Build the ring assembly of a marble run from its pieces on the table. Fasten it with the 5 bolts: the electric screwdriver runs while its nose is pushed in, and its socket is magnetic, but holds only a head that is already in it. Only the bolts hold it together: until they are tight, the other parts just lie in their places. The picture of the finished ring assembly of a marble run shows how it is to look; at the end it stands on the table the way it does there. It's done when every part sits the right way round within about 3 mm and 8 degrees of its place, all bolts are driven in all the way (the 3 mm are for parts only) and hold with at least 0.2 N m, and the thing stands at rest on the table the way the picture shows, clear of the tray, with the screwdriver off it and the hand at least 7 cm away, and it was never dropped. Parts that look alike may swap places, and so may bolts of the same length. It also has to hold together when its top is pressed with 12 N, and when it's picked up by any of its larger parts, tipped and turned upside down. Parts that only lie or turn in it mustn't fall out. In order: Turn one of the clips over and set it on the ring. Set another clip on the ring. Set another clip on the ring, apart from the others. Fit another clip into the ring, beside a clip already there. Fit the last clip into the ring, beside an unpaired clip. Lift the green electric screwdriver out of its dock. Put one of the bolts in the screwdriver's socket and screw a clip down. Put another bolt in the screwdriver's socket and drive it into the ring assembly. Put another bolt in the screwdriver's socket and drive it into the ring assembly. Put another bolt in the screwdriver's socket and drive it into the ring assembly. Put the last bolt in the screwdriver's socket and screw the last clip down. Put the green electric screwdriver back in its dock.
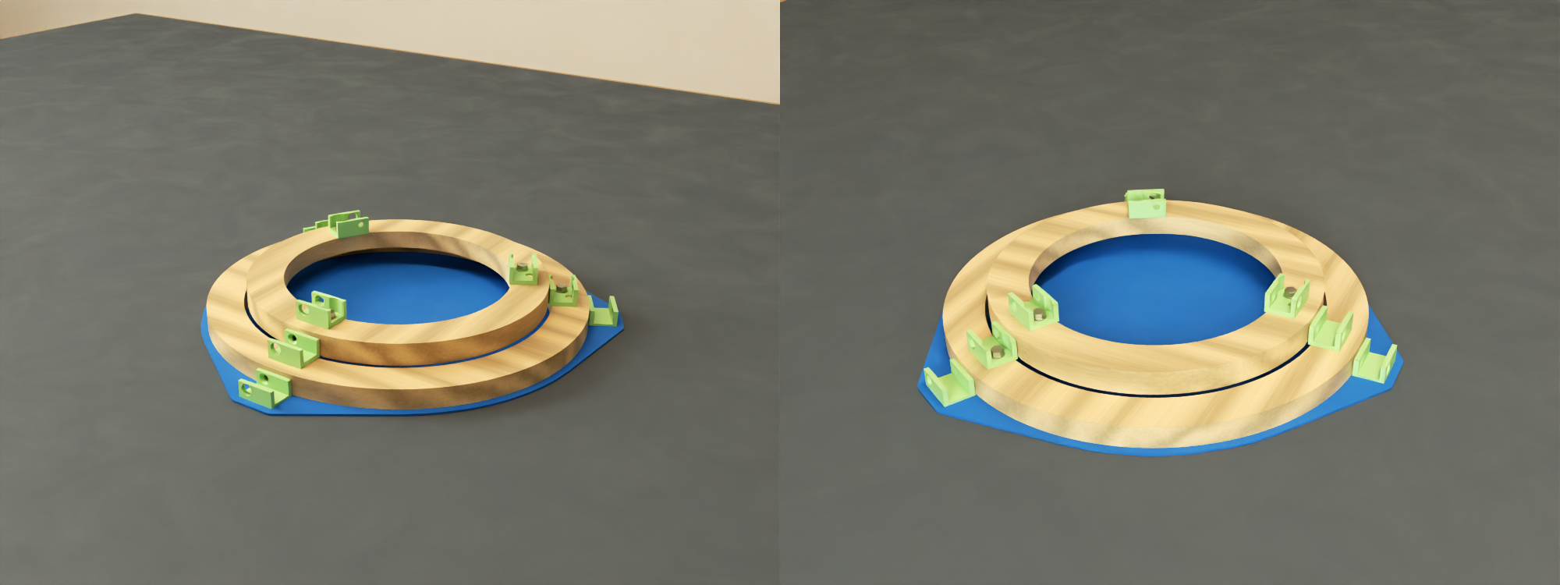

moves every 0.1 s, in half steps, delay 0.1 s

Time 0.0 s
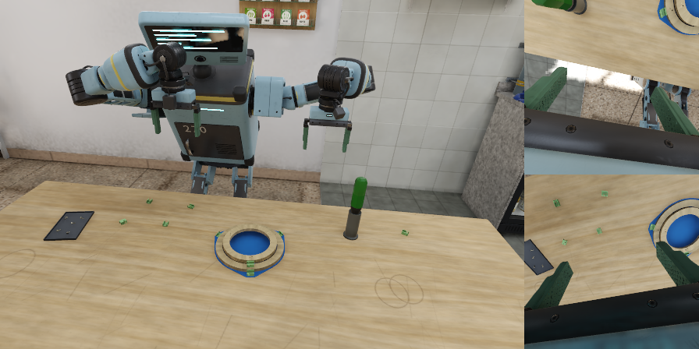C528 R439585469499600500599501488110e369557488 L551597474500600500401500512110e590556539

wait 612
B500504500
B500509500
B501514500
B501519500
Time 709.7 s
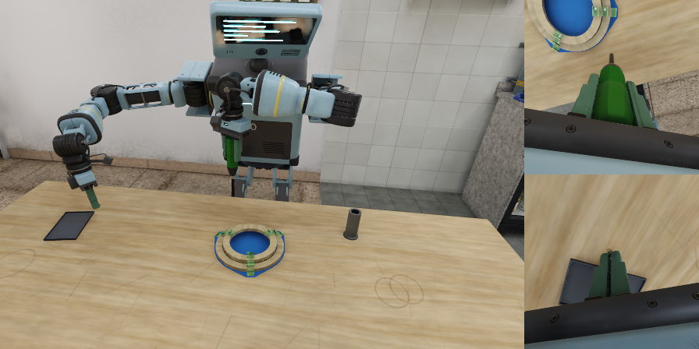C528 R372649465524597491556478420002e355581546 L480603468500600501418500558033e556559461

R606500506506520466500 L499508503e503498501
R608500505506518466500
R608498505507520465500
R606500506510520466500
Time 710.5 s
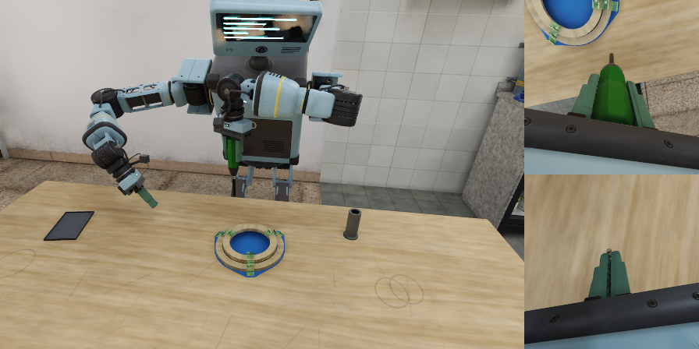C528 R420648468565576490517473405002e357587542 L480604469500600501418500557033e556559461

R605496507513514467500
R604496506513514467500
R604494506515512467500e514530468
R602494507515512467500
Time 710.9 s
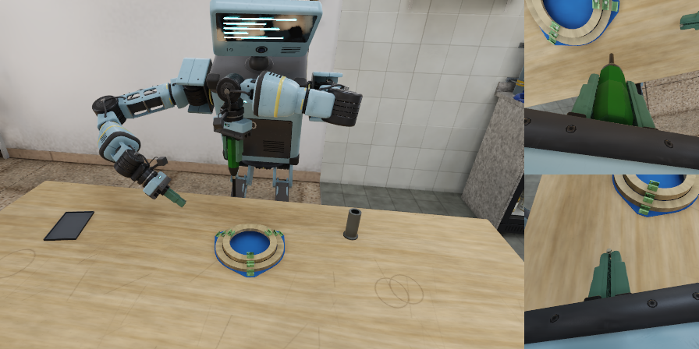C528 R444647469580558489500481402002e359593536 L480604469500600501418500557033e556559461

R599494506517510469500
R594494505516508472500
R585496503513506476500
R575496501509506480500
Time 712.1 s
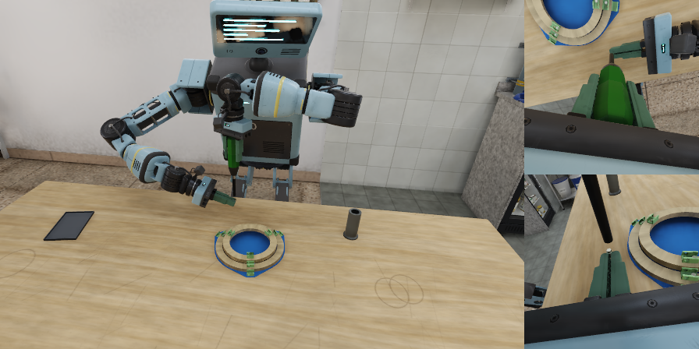C528 R481645470594533488488500401002e370607522 L480604469500600501418500557033e556559461

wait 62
L501500502501498502500
L504504502499498503500
L507508503499498503500
L506512506500496500500
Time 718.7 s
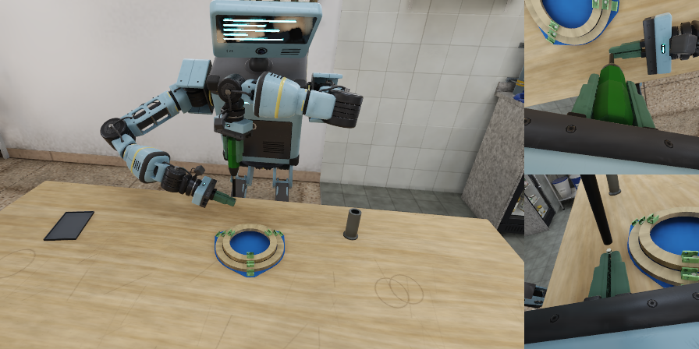C528 R481645470594533488488500401002e370607522 L481605469499600501417499556033e558560461

L502512503500496500500
R498498501 L501510502
L501506502500498500500
L501502502500492500500
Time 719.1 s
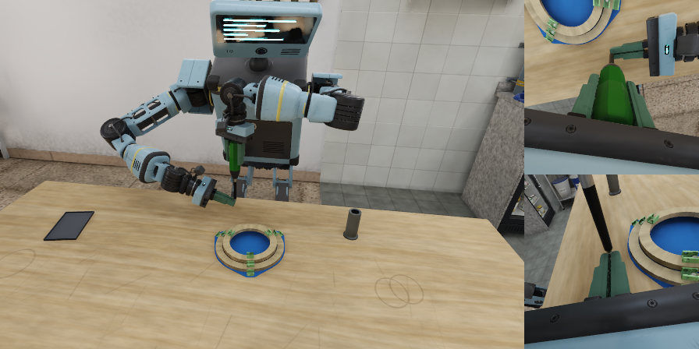C528 R480645470594533488488500401002e370607522 L481608470499600501416498554033e558562461

L500502500500488500500
L500502500500486500500
L500502500500482500500e501494502
Re500502500 L500502500500482500500
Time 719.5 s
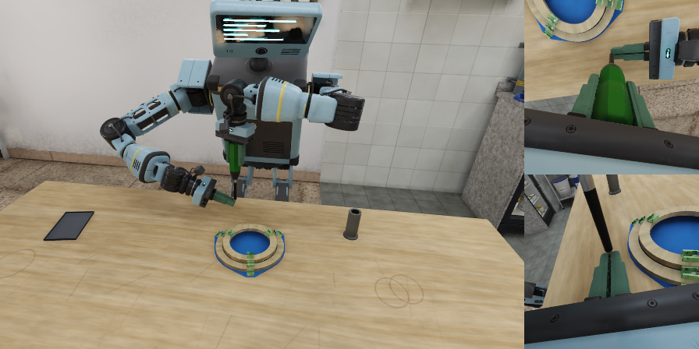C528 R480646470593534488488500401001e370606522 L481608470499600501411498546033e558561461

L499502498500482500500e500496500
L501504497500482500500
L501496497500482500500
L503502501500482500500
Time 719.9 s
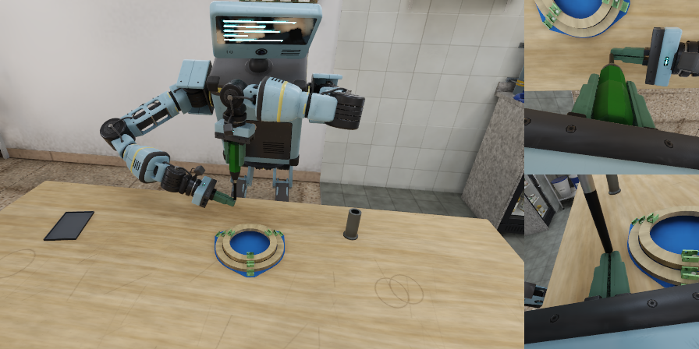C528 R480645470593534488487500401001e370607522 L481608469498600501406498533033e559561461

L501502502499482498500
L498500501499484498500
hold
L500500500500506500500
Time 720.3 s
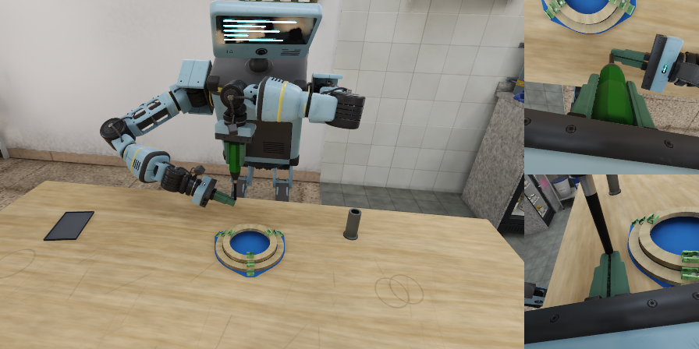C528 R481645470594533488488500401001e370607522 L481609470499600501402498521033e558561461

L502500499500518500500
L502500499500522500500
L502500499500522500500
L501500502500522500500
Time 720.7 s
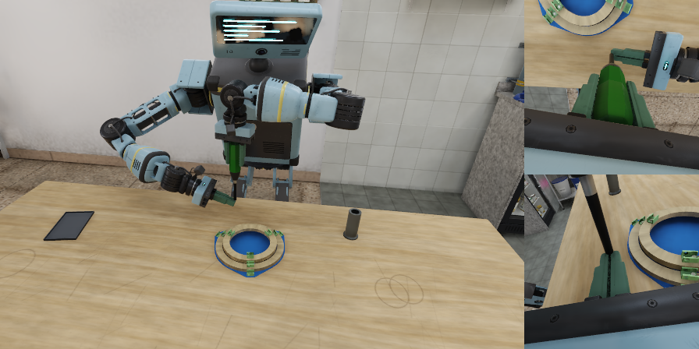C528 R481645470594533488488500401001e370607522 L481609469498600501406498533033e559562461

L499500503499518498500
L498500501499502498500
L500500500500490500500
hold
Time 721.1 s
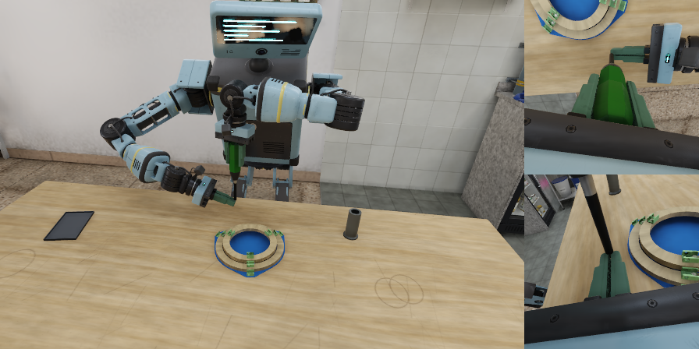C528 R481645470594533488488500401002e370607522 L481609470499600501408498539033e558562461

hold
hold
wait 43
R500500500500500500514
R500500500500500500508
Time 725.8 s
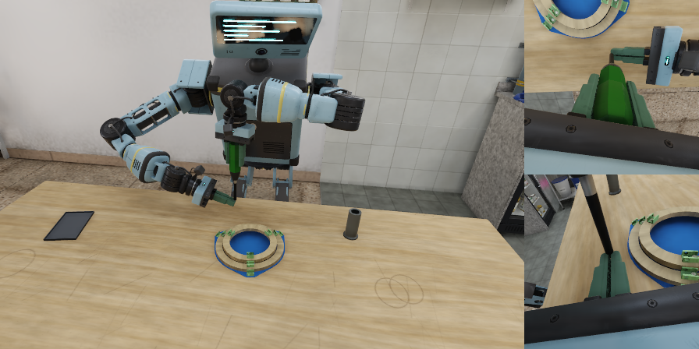C528 R481645470593534488488500401004e370607522 L481609470498600501407498537033e558562461

L500498500
hold
hold
hold
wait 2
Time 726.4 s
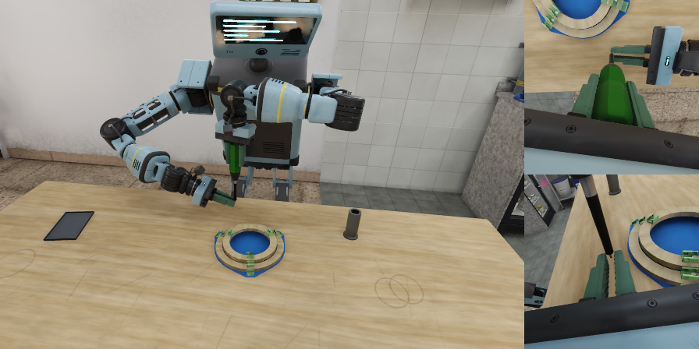C528 R481645470594533488488500401010e370607522 L481609469498600501407498537033e558562461

hold
hold
hold
hold
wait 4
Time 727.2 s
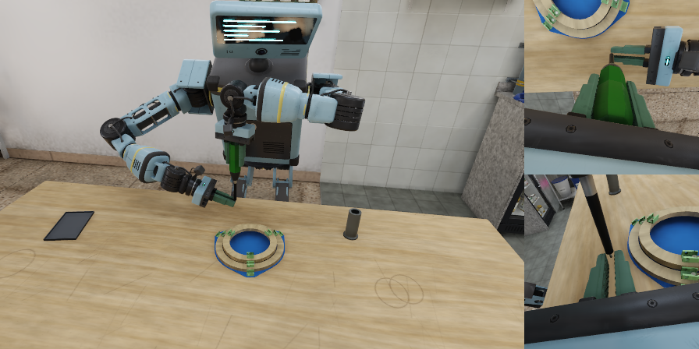C528 R481645470594533488488500401010e370607522 L481609469498600501407498537033e558562461

hold
hold
hold
hold
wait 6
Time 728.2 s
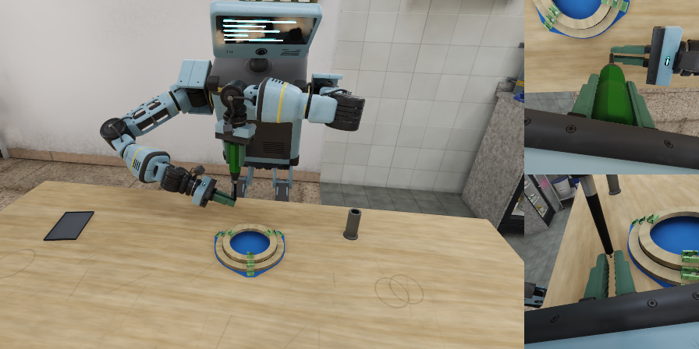C528 R481645470594533488488500401010e370607522 L481609469498600501407498537033e558562461

hold
hold
hold
hold
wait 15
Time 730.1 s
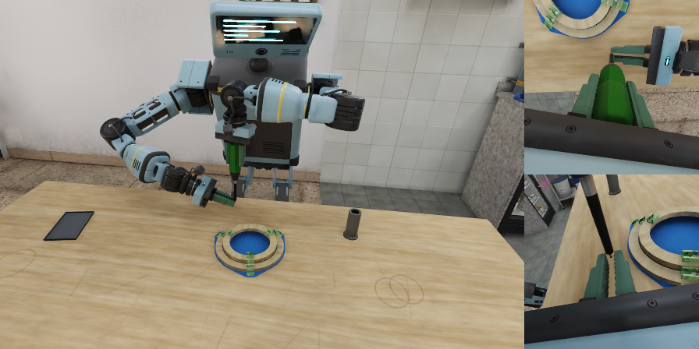C528 R481645470594533488488500401010e370607522 L481609469498600501407498537033e558562461

hold
hold
hold
L500496500
L500490500
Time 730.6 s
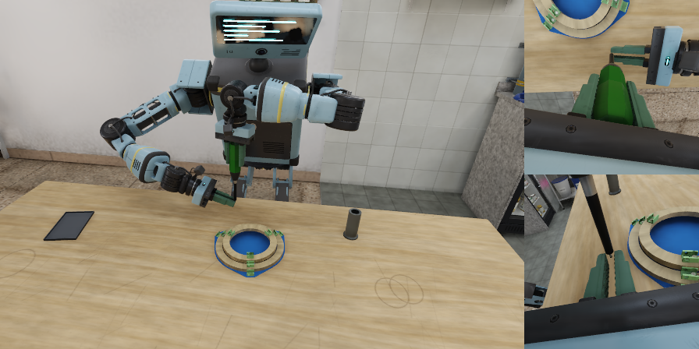C528 R481645470594533488488500401010e370607522 L481609469498600501407498537033e558562461

L500482500e499484503
L501470495
R501500495 L507470477
R502502485501500502500 L516488444
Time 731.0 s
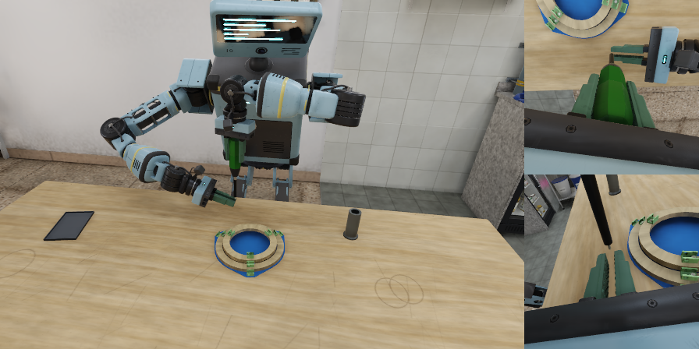C528 R481645470594533489488500401010e370607522 L482604467498600501407498538033e559559461

R503500463500500504500 L522504417
R506502436501500509500 L527510405
R508502416502500511500 L527510405499498498500e513506499
R509502406503500512500 L526512407
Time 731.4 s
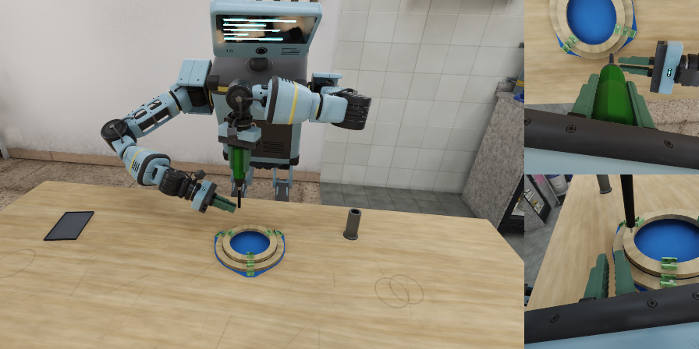C528 R482646457592539489488500401010e375606513 L487606448499600501407498537033e563561461

R510500401501500513500 L526510410
R510500396502500515500 L527510409
R509502399502502515500 L526512415
R508504404501502513500e565482440 L523516421e486504499
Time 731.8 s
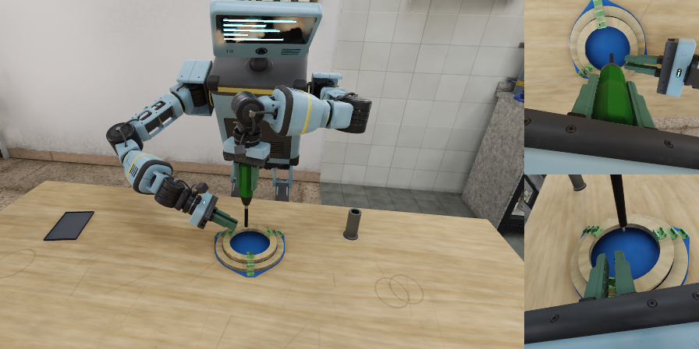C528 R484646434587548490488501401010e388603498 L493609428499600501407499537033e563564460

R506510417500500512500 L518520433
R504520437501500509500 L513526452
R502526461 L506528475
R500522481499502503500 L501518490
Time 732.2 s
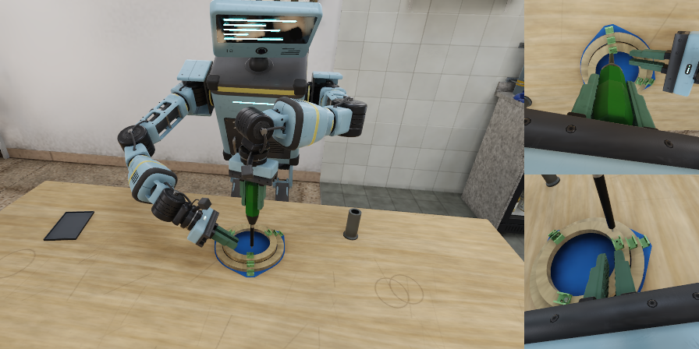C528 R485650420584554491489501401010e400603490 L497615417499600501407499537033e560567460

R500514496 L499510498
L498502501499500498500
hold
hold
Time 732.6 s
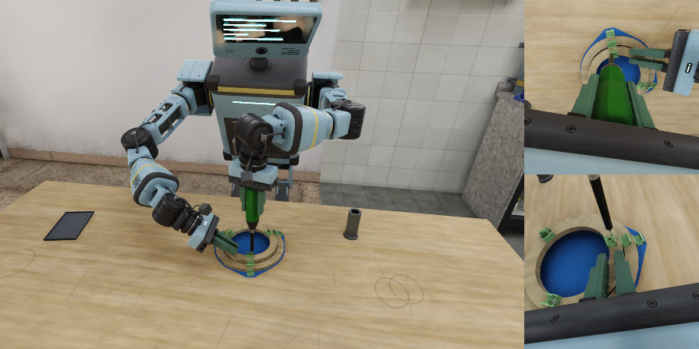C528 R485652419583554490488500401010e401603489 L496616416500600500407500537033e560567460

L501498502
hold
hold
hold
hold
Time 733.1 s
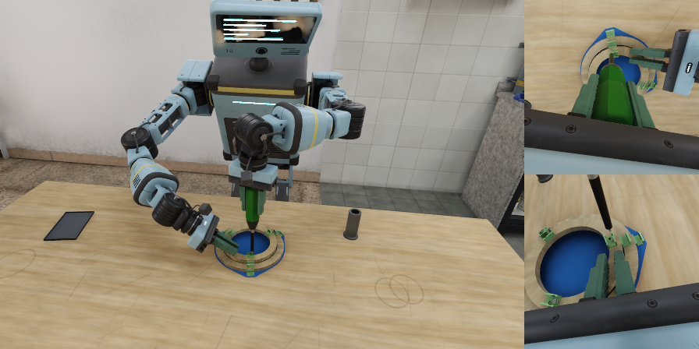C528 R485652419583554490488500401010e401603490 L496616417500600500407500537033e560567460

hold
hold
hold
hold
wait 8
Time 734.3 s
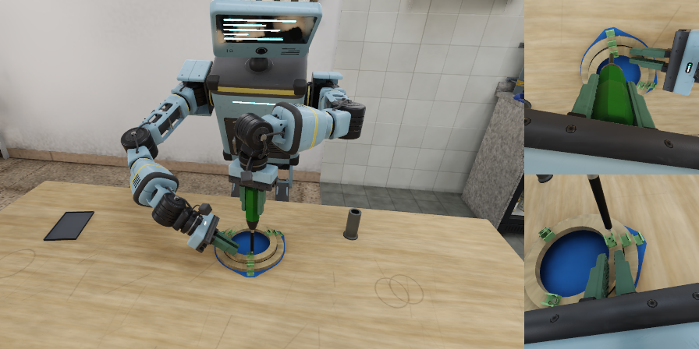C528 R485652419583554490488500401010e401603490 L496616417500600500407500537033e560567460

hold
hold
hold
hold
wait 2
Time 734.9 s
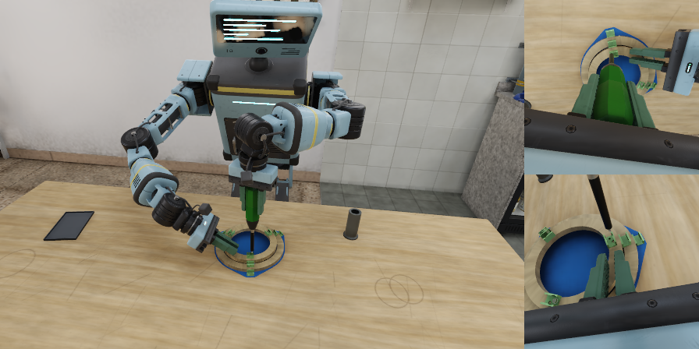C528 R485652419583554490488500401010e401603490 L496616417500600500407500537033e560567460

hold
hold
hold
hold
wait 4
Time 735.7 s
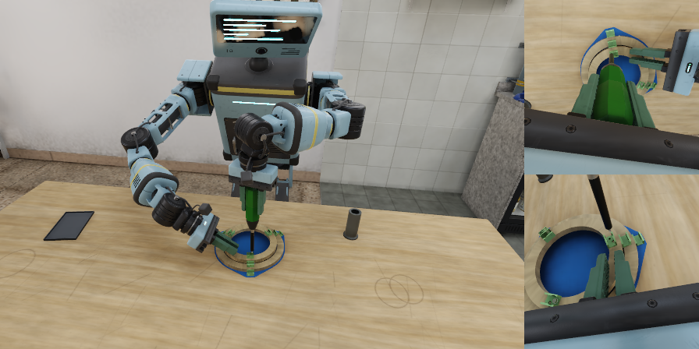C528 R485652419583554490488500401010e401603490 L496616417500600500407500537033e560567460

hold
hold
hold
hold
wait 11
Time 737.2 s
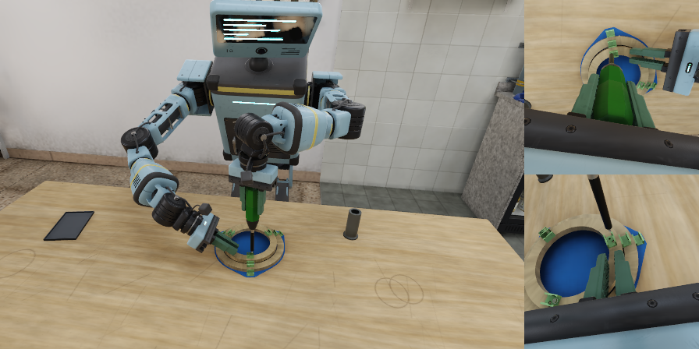C528 R485652419583554490488500401010e401603490 L496616417500600500407500537033e560567460

hold
hold
hold
hold
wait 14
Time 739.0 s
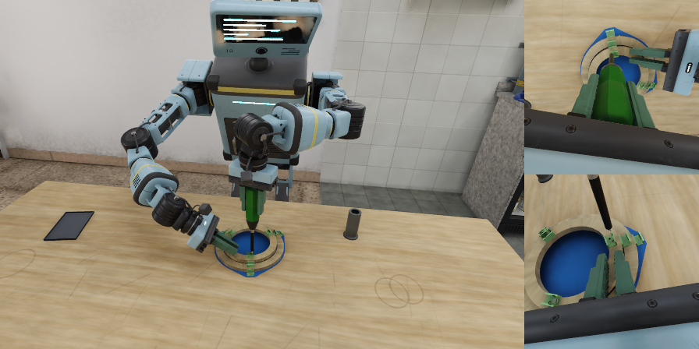C528 R485652419583554490488500401010e401603490 L496616417500600500407500537033e560567460

hold
hold
hold
hold
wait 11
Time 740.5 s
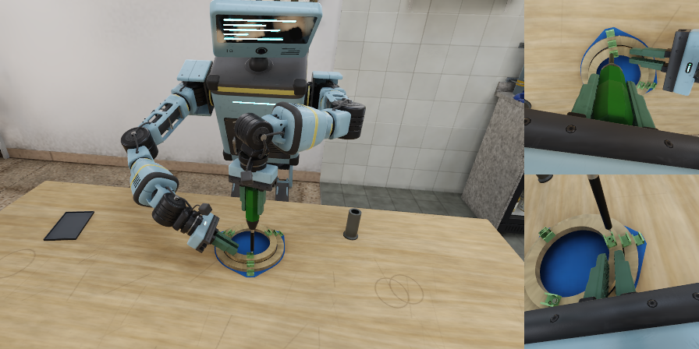C528 R485652419583554490488500401010e401603490 L496616417500600500407500537033e560567460

hold
hold
hold
hold
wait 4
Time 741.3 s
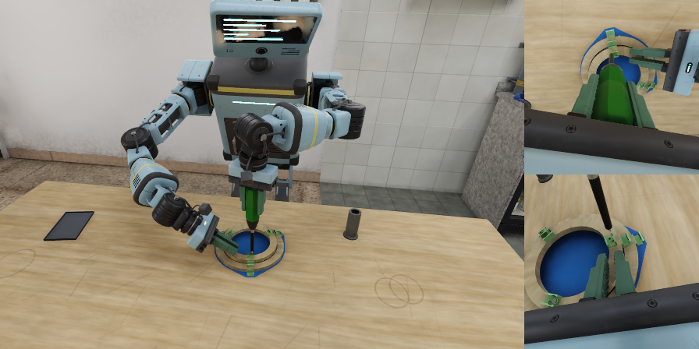C528 R485652419583554490488500401010e401603490 L496616417500600500407500537033e560567460

hold
hold
hold
hold
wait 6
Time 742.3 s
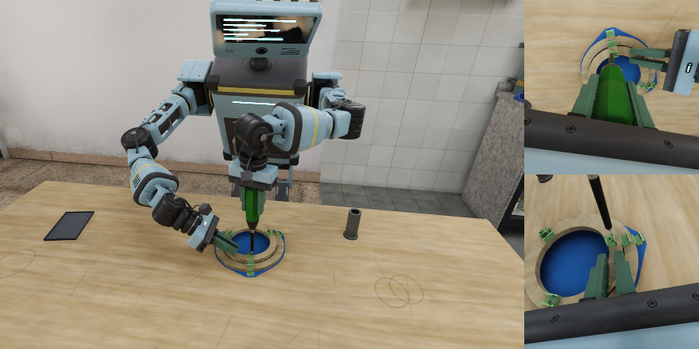C528 R485652419583554490488500401010e401603490 L496616417500600500407500537033e560567460

hold
hold
hold
hold
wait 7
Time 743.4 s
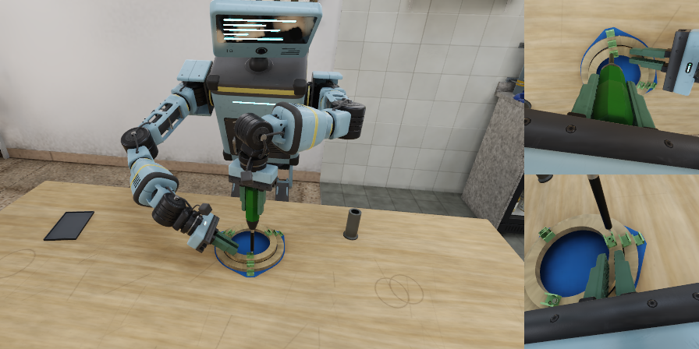C528 R485652419583554490488500401010e401603490 L496616417500600500407500537033e560567460

hold
hold
hold
hold
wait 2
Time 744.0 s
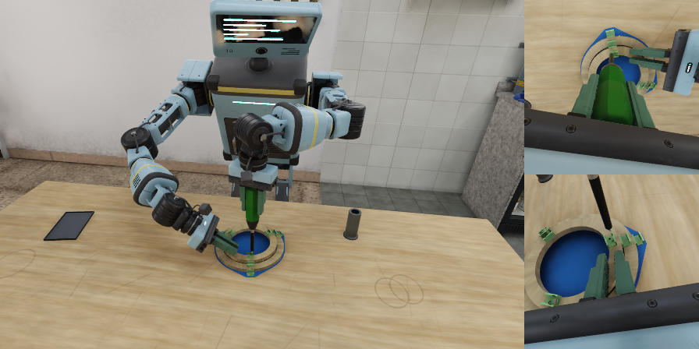C528 R485652419583554490488500401010e401603490 L496616417500600500407500537033e560567460

hold
hold
hold
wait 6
R500502500 L500500500
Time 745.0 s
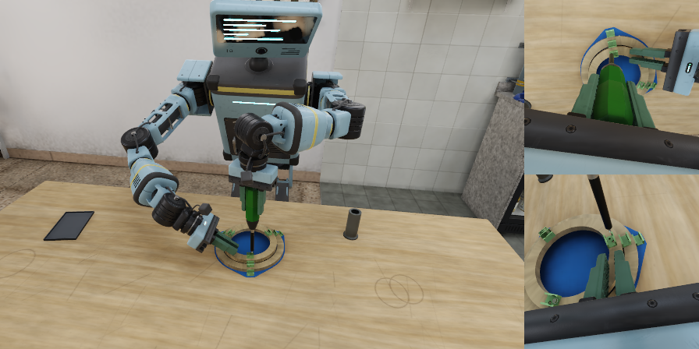C528 R485652419583554490488500401010e401603490 L496616417500600500407500537033e560567460

R503504501 L499502503
R503506501 L501508506
R503508501 L501512506
R504508502 L500510504
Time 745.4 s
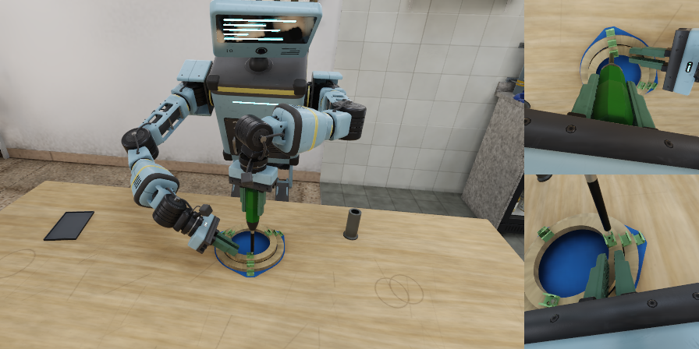C528 R486653419583554490488500401010e402604490 L497618417500600500407500537033e561569460

R503506501 L498506501
R501504502 L500504500
R500504500 L500504500
L498502501
